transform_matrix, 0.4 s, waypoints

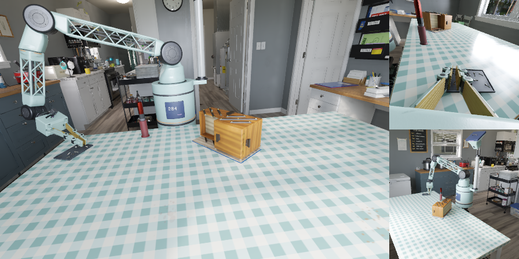R 409 -496 34, 43 80 -42, 88 -47 0, 10. Base. Camera 1326 29 430, -92 7 -39, 10 99 -6
matrix: 0.196 0.884 0.425 0.409 0.372 -0.468 0.801 -0.496 0.907 0.001 -0.421 0.034; gripper: 0.010
base: 0.000 0.000 0.000

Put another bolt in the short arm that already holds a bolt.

matrix: 0.199 0.883 0.425 0.413 0.377 -0.469 0.799 -0.487 0.905 0.001 -0.426 0.029
